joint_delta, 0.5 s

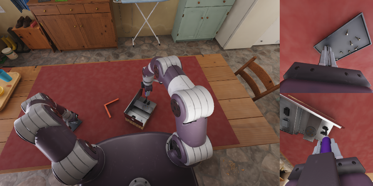R joints -9 36 48 61 -2 35 -80, 492 -127 928, 0 -2 -100, 100 0 0, 31. L joints 39 61 46 54 8 16 -44, 387 443 776, 6 0 -100, -6 100 0, 2. Torso joints 823. Base. Camera 12 -8 1686, 53 -7 -84, -13 -99 0

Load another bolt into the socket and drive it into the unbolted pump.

R501501503501504492496490 L500504499497502500498498 B500500500
